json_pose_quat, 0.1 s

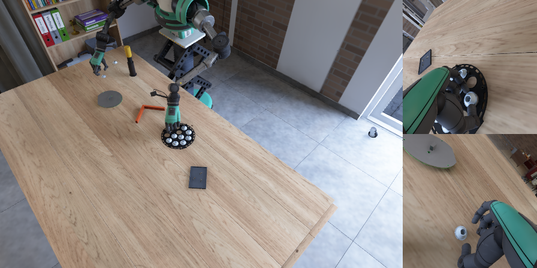R 542 -132 782, -1 1 -100, 92 38 0, 26, tips 16 18 107, 16 75 108, 6 43 74, -10 40 66, -21 39 60. L 509 540 767, 0 0 -100, -71 -70 0, 13, tips 17 -28 107, 17 -66 107, 6 -45 64, -10 -42 58, -21 -41 53. Base. Camera 1014 1315 1774, -45 -48 -75, -74 67 1
{"right": {"position": [0.542, -0.132, 0.782], "rotation": [0.004, -0.556, -0.831, -0.001], "gripper": 0.026, "thumb": [0.016, 0.018, 0.107], "index": [0.016, 0.075, 0.108], "middle": [0.006, 0.043, 0.074], "ring": [-0.010, 0.040, 0.066], "little": [-0.021, 0.039, 0.060]}, "left": {"position": [0.509, 0.540, 0.767], "rotation": [0.001, -0.923, 0.385, -0.002], "gripper": 0.013, "thumb": [0.017, -0.028, 0.107], "index": [0.017, -0.066, 0.107], "middle": [0.006, -0.045, 0.064], "ring": [-0.010, -0.042, 0.058], "little": [-0.021, -0.041, 0.053]}, "base": [0.000, 0.000, 0.000]}

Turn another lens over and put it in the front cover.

{"right": {"position": [0.542, -0.132, 0.781], "index": [0.017, 0.075, 0.108]}, "left": {"position": [0.509, 0.540, 0.764], "gripper": 0.000, "thumb": [0.018, -0.032, 0.105], "index": [0.018, -0.063, 0.106], "middle": [0.006, -0.045, 0.065], "ring": [-0.010, -0.042, 0.057]}}
